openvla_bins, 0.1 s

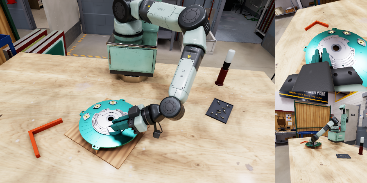R -83 127 662, -89 30 34, 8 -62 78, 12. Camera 600, 3 -78 -62

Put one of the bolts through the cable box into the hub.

128 128 128 128 125 132 33
